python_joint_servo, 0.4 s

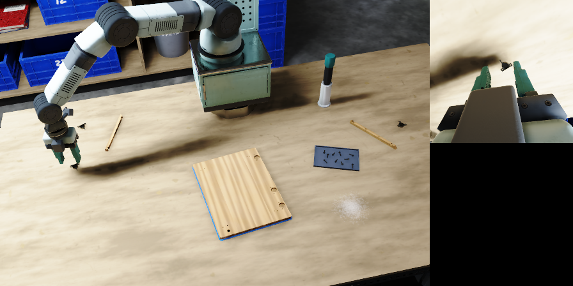R joints 66 67 -6 66 8 47 -63, 225 -600 72, 0 1 -100, -18 -98 -1, 46. Camera 1352 -247 1173, -70 9 -71, 18 98 -6
arm.servo_j([1.144, 1.173, -0.101, 1.148, 0.132, 0.828, -1.091])
arm.gripper.move(0.046)

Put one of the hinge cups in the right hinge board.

arm.servo_j([1.179, 1.184, -0.059, 1.156, 0.079, 0.806, -1.258])
